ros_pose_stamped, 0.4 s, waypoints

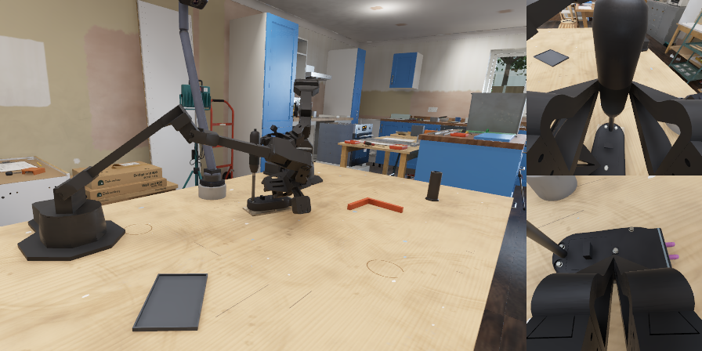R 258 41 51, -67 26 -69, 36 93 0, 0. L 213 -8 185, -25 -90 -36, -96 27 -1, 32. Camera 836 -689 337, -64 74 -23, 75 66 4
right_pose: {position: {x: 0.2583, y: 0.0412, z: 0.0506}, orientation: {x: -0.171, y: -0.903, z: -0.073, w: 0.387}}
right_gripper: {position: 0.0000}
left_pose: {position: {x: 0.2130, y: -0.0078, z: 0.1853}, orientation: {x: 0.495, y: -0.659, z: 0.343, w: 0.451}}
left_gripper: {position: 0.0321}

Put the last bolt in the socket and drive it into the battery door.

right_pose: {position: {x: 0.2586, y: 0.0407, z: 0.0505}, orientation: {x: -0.171, y: -0.904, z: -0.072, w: 0.386}}
left_pose: {position: {x: 0.2130, y: -0.0078, z: 0.1852}, orientation: {x: 0.495, y: -0.658, z: 0.343, w: 0.451}}
left_gripper: {position: 0.0214}
